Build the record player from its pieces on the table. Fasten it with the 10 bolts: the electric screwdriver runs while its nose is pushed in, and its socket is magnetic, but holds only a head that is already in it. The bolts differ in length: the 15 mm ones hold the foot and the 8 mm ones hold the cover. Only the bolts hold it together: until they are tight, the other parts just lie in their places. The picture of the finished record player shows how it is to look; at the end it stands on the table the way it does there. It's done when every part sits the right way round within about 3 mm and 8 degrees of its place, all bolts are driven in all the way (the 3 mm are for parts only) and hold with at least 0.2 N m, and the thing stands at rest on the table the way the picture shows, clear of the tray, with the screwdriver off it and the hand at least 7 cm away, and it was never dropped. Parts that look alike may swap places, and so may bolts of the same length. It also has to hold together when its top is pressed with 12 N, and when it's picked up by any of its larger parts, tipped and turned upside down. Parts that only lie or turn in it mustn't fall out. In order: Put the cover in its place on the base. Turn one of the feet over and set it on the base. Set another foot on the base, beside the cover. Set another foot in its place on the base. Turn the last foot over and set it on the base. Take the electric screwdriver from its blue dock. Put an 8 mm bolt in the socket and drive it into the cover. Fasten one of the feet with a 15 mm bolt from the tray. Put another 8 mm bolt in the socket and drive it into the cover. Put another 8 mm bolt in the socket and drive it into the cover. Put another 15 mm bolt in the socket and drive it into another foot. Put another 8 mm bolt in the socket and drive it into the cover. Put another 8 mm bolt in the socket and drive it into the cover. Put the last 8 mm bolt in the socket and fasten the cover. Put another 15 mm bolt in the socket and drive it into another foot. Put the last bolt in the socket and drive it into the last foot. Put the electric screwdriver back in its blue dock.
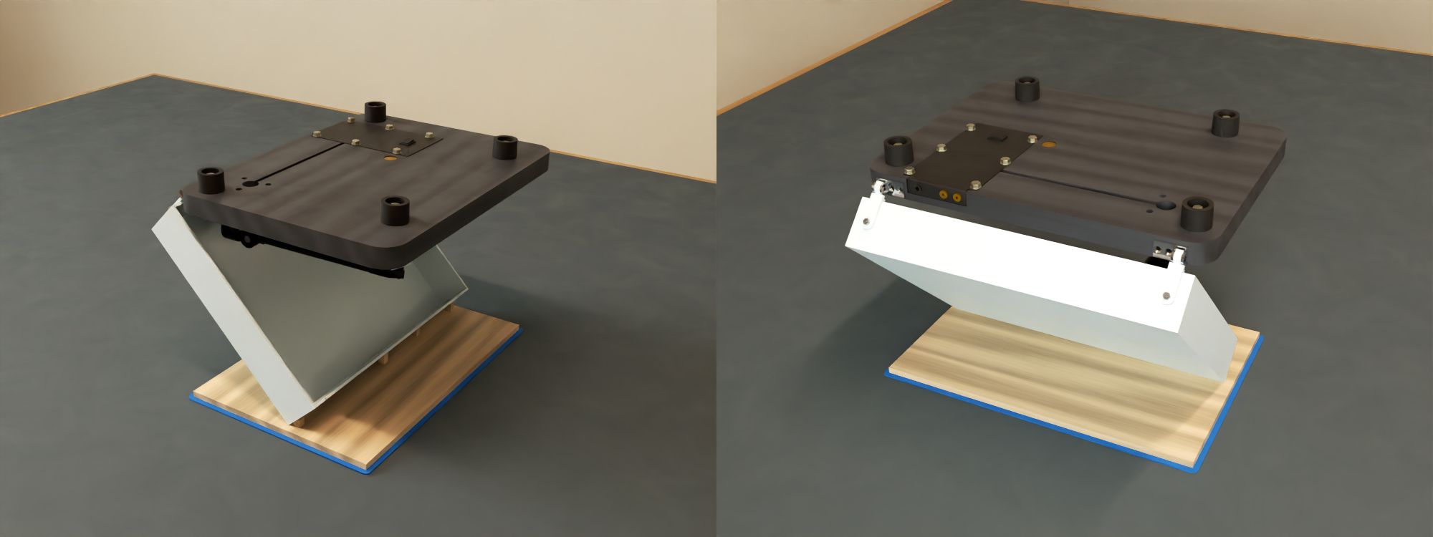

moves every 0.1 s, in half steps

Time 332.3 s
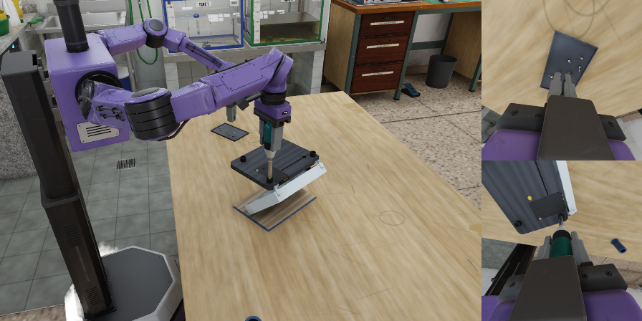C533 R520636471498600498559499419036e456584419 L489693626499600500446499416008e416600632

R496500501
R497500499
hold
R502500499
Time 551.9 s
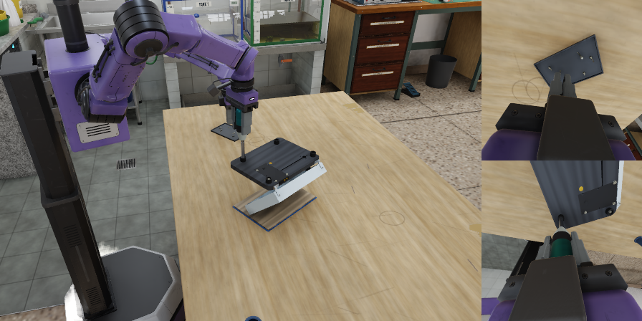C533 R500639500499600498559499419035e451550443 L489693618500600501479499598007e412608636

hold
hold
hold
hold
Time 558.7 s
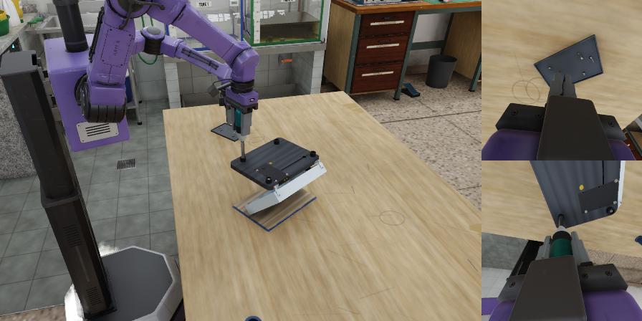C533 R500640499498600497559499419036e441536470 L489692618500600501479499598007e412608636

R503486501 L499518498500502500500
R503472501 L499528498
R503458501 L497538499500504500500
R500446500500500500500e459484535 L498544501
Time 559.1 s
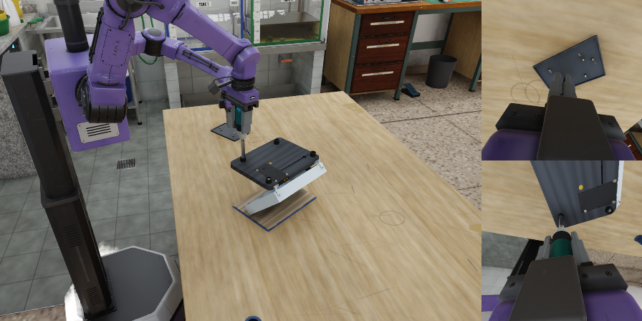C533 R500637499497600497559499419036e439536469 L489696618500600501480499598007e412610635

R498446501e446482578 L498544501
R498458501500500500500e449486588 L498540501500502500500
R501470504 L498532501
L500522500
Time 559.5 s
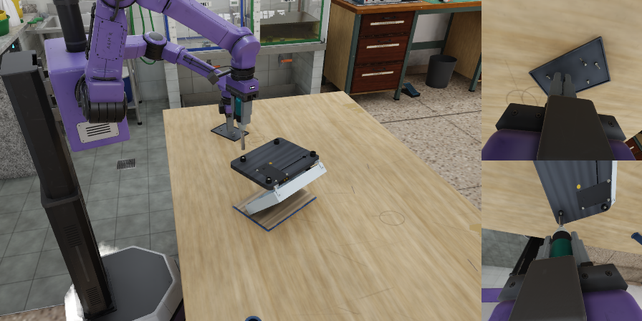C533 R500630500498600498559499419036e432534479 L489702618499600500481499598007e413613633

L501512497
hold
L499502498
hold
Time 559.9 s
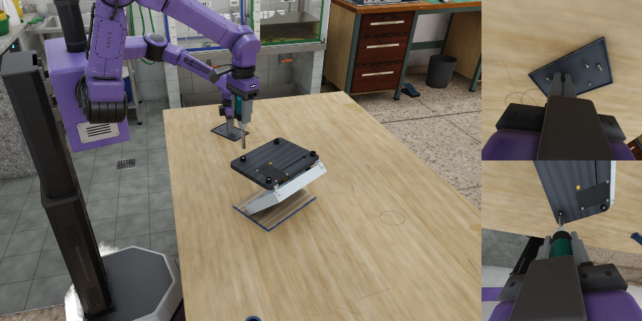C533 R501629499498600498559499419036e431533481 L489704618499600501481499598007e413614633

R498498501
hold
hold
hold
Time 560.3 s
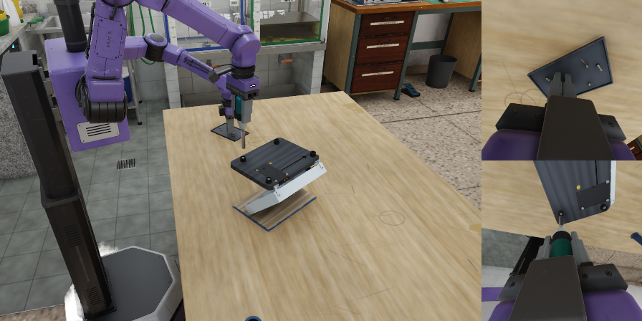C533 R500629500498600498559499419036e431533481 L489704618499600501481499598007e413614633

hold
hold
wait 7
L500504500500496500500
L499508498500494500500
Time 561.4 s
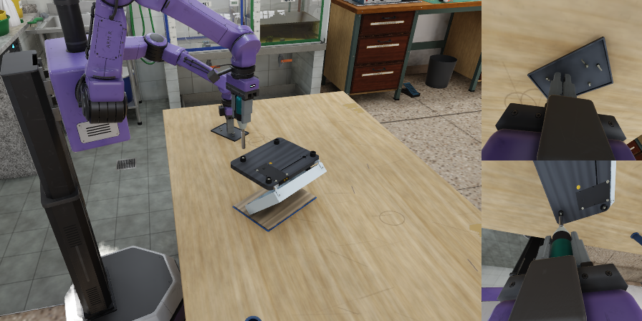C533 R500629500498600498559499419036e431533481 L489704618500600501481499598007e413614633

L499512498
L499514498500496500500
hold
L498508501
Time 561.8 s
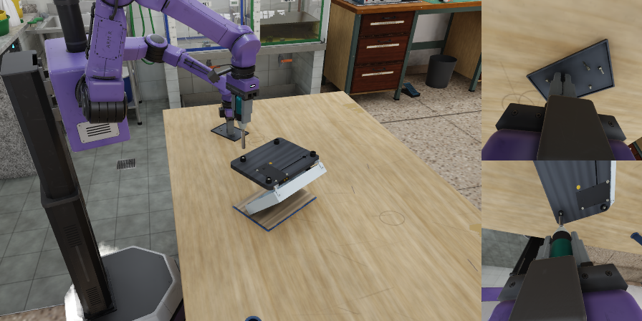C533 R500629500498600498559499419036e431533481 L489706618499600501479499598007e414615632

hold
L499506503
L501506502
L500500500
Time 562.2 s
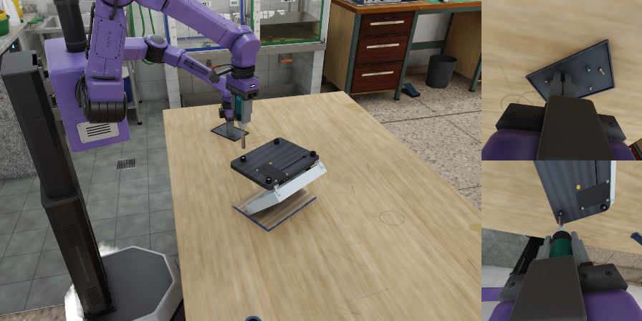C533 R500629500498600498559499419036e431533481 L489706618499600501478499598007e414616632

hold
hold
hold
hold
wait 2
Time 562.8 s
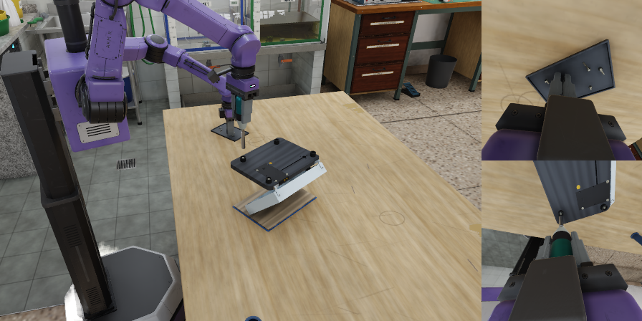C533 R500629500498600498559499419036e431533481 L489706618499600501478499598007e414616632

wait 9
L500500500500500500494
hold
hold
hold
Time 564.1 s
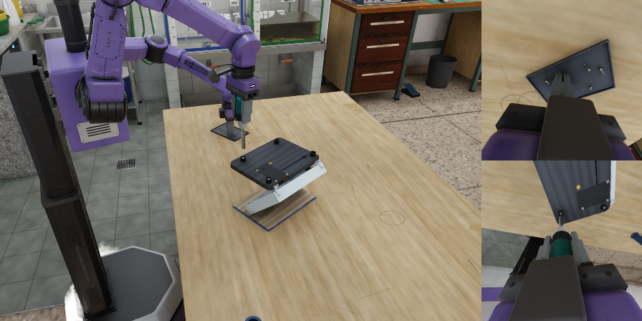C533 R500629500498600498559499419036e431533481 L489706618499600501478499598002e414616632

hold
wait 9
R501496504 L500496500
R501490516 L500490500
R504478534 L500480500499498498500
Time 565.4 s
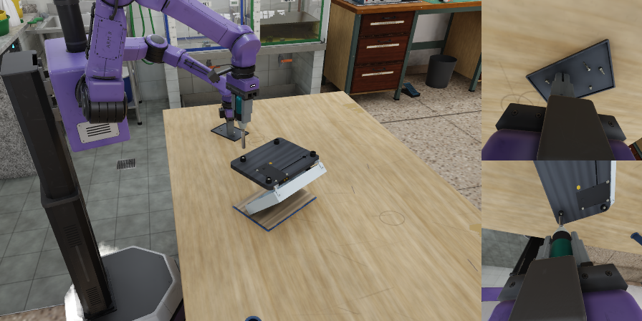C533 R501629500498600498559499419036e431534481 L489706618499600501478499598002e414615632

R506464562 L499468498499494498500
R506448590 L495458496499484498500
R505436618 L492454491497470499500
R500430635 L488454486496454501500
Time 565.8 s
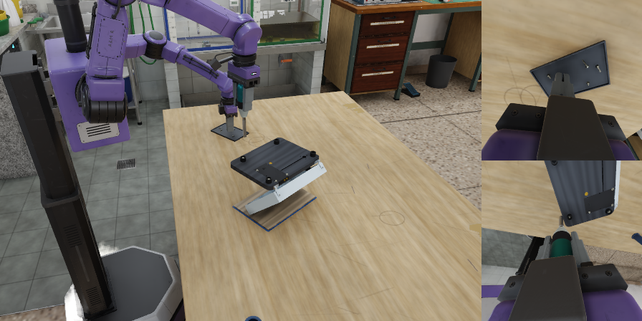C533 R502623511498600497558499419036e431534485 L489701617500600500472500596002e413611634

R493432643 L485462481491438501500
R483438642 L481468476489424502500e485474517
R470448637 L480472475488416503500
R455458630e499512534 L479472473486414505500
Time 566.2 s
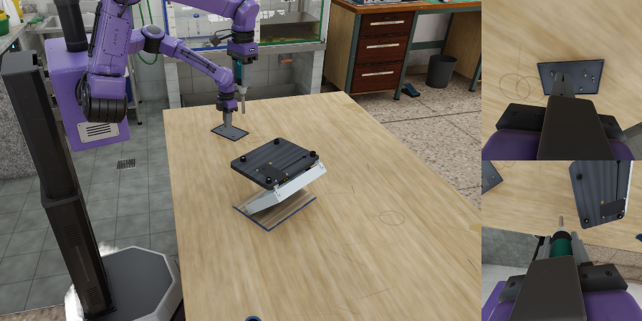C533 R500613532498600497558499419036e431536494 L487695615501600496440504580002e411607637

R438470622e503508515 L482472474485414506500
R422482613e511506498 L480472475483414507500
R408494606e512502492 L482472474481414508500
R396506600e507500495 L481474472480414509500
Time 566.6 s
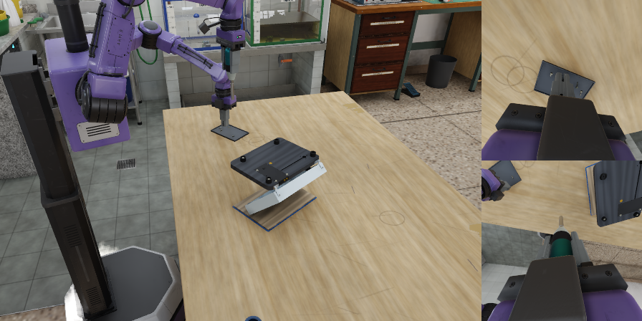C533 R490610551498600497559499419036e432537496 L484691612501599488411507545002e408603639

R384516593e505500497 L483472471479414512500
R378524583e506500498 L481474472476414514500
R378528573e511502498 L480472475475414517500
R391526560e516504499 L479472473474416518500
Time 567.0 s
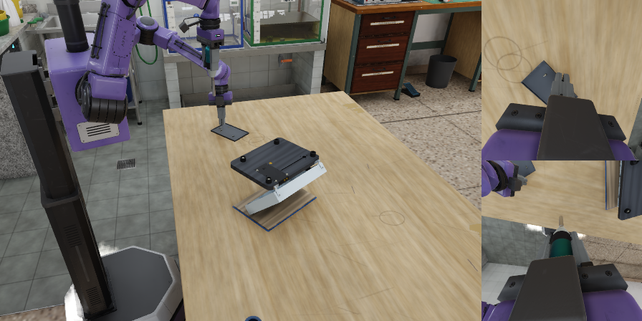C533 R473613564498600497558498419036e432537496 L481688608503597477400504501002e405599642

R417520545e521506498 L479472473475418520500
R443512529e521506498 L481472472474418522500
R470506516 L481472472474420525500
R486502507 L483470471470420527500
